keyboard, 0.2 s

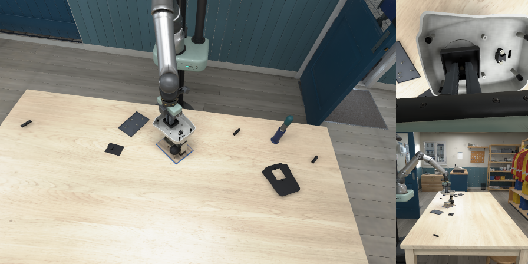R -51 825 628, 1 100 -4, 70 -3 -71, 10. Base. Camera 1788, 8 82 57, 100 -9 0

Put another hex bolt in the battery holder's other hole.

> r17
